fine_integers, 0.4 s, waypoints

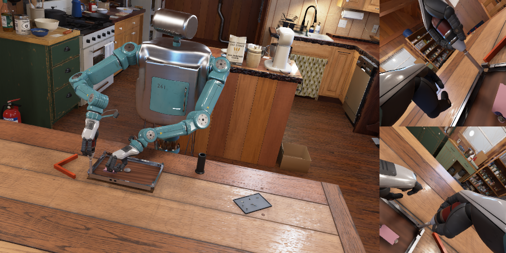R 573 -236 146, -3 -3 -100, 100 -1 -3, 26, tips 16 25 124, 24 65 124, 5 65 124. L 599 -122 75, 36 -21 -91, -78 47 -42, 2, tips 18 -34 106, 18 -60 108, 6 -43 74. Base. Camera 1722 295 911, -89 -9 -44, -16 98 12
57256,-23560,14634,22334,22039,-615,2554,1569,2479,12415,2380,6549,12428,547,6516,12371,59878,-12194,7523,-14204,25015,-5464,237,1781,-3419,10620,1834,-5970,10781,581,-4343,7431,0,0,0

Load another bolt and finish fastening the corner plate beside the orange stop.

58555,-23748,14467,22851,22584,-2085,1060,1856,5808,11117,2203,5277,12026,525,5341,11875,59912,-12207,7494,-14214,25017,-5460,215,1783,-3467,10640,1837,-5938,10765,571,-4353,7452,-28,0,0
